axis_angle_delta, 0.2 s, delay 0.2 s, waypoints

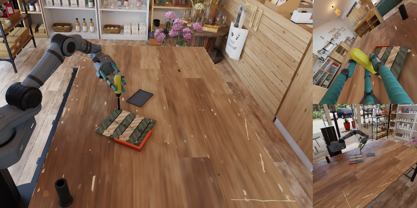R 543 270 160, 49 -84 -24, -86 -51 -1, 45. Base. Camera 590 -722 802, 11 79 -60, 99 -9 6

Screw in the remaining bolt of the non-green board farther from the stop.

position: 0.2 -0.3 -0.3; rotation: -0.29 0.80 -0.52 0.8; gripper: 3.1
base: 0.0 0.0 0.0
